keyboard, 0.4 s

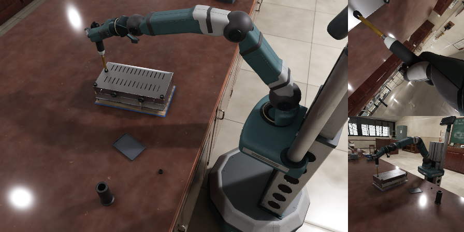R -342 663 998, -57 19 80, -78 16 -60, 0, tips 36 65 102, 20 36 72, 6 35 70. Base. Camera 944, -1 78 63, 100 1 0

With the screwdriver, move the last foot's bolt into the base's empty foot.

> d3 w17 e1
